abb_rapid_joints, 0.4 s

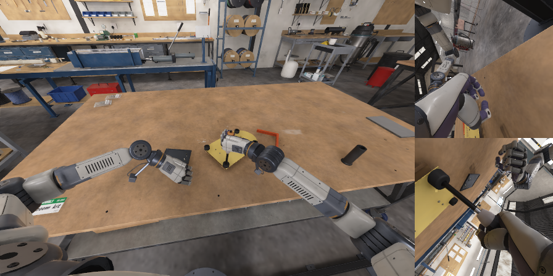R joints 46 32 -59 104 52 -18 -89, 616 33 178, 94 34 -5, -35 93 -11, 0, tips 35 64 103, 20 38 67, 6 37 67, -9 32 63, -22 31 61. L joints 35 65 -50 117 106 -53 -103, 438 170 58, 47 -33 -82, 52 85 -4, 3, tips 18 -34 106, 18 -60 108, 7 -44 74, -10 -40 66, -21 -39 60. Torso joints 621. Base. Head 12 42. Camera 131 17 580, 73 15 -67, 20 -98 0
T_ROB_R: MoveAbsJ [46.3,32.1,-59.3,104.0,51.7,-17.5,-89.0], vmax, fine, tool0;
T_ROB_R: g_MoveTo 0.0;
T_ROB_R: Set_thumb [35.2,64.3,102.7];
T_ROB_R: Set_index [20.1,38.1,67.5];
T_ROB_R: Set_middle [5.5,36.7,67.5];
T_ROB_R: Set_ring [-9.1,32.5,63.4];
T_ROB_R: Set_little [-21.9,30.6,61.1];
T_ROB_L: MoveAbsJ [34.6,64.9,-50.2,116.6,106.0,-52.9,-103.4], vmax, fine, tool0;
T_ROB_L: g_MoveTo 3.1;
T_ROB_L: Set_thumb [17.5,-33.8,106.4];
T_ROB_L: Set_index [18.4,-59.8,107.6];
T_ROB_L: Set_middle [6.6,-43.9,74.0];
T_ROB_L: Set_ring [-9.9,-40.1,65.8];
T_ROB_L: Set_little [-21.2,-38.8,59.7];
Set_torso [621.4];
Set_base [0.0,0.0,0.0];
Set_head [11.8,41.9];

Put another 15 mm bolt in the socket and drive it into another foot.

T_ROB_R: MoveAbsJ [46.2,31.9,-59.4,103.7,51.4,-17.1,-89.2], vmax, fine, tool0;
T_ROB_R: Set_thumb [34.7,65.6,102.0];
T_ROB_R: Set_index [20.8,46.2,56.6];
T_ROB_R: Set_middle [5.1,45.8,57.6];
T_ROB_R: Set_ring [-10.5,42.6,52.5];
T_ROB_R: Set_little [-21.2,38.6,47.2];
T_ROB_L: MoveAbsJ [35.8,64.0,-50.5,114.5,105.8,-53.5,-98.5], vmax, fine, tool0;
T_ROB_L: g_MoveTo 3.6;
T_ROB_L: Set_thumb [17.6,-34.0,106.7];
T_ROB_L: Set_index [18.4,-60.8,107.6];
T_ROB_L: Set_middle [6.6,-43.3,73.7];
T_ROB_L: Set_ring [-9.9,-40.1,65.9];
T_ROB_L: Set_little [-20.9,-38.8,59.4];
Set_base [0.0,0.1,0.0];
Set_head [11.7,41.9];
